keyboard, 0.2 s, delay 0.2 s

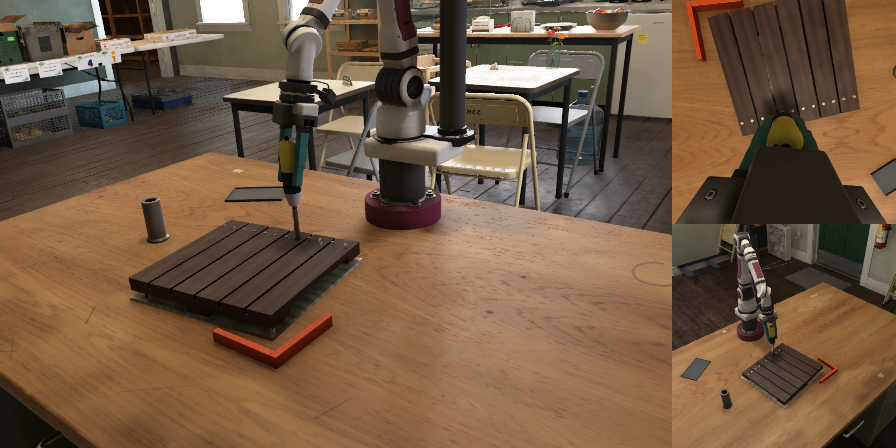R -107 336 1043, -17 97 -16, -67 0 75, 33. Camera 506, -3 38 92, 100 7 0

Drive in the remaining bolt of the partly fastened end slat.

> d1 r9 x33
